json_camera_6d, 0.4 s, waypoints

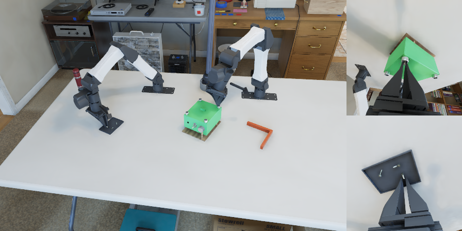R -356 49 1483, 5 77 64, -65 51 -56, 9. L 225 -59 1392, -32 68 65, -16 64 -75, 6. Camera 979, -5 -77 -64
{"right": {"position": [-0.356, 0.049, 1.483], "rotation": [0.757, 0.390, -0.524, -0.652, 0.510, -0.562], "gripper": 0.009}, "left": {"position": [0.225, -0.059, 1.392], "rotation": [0.934, 0.344, 0.097, -0.159, 0.642, -0.750], "gripper": 0.006}}

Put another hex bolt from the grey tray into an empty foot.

{"right": {"position": [-0.356, 0.044, 1.478], "rotation": [0.755, 0.392, -0.525, -0.654, 0.504, -0.564], "gripper": 0.009}, "left": {"position": [0.225, -0.059, 1.392], "rotation": [0.933, 0.346, 0.098, -0.159, 0.641, -0.751], "gripper": 0.004}}
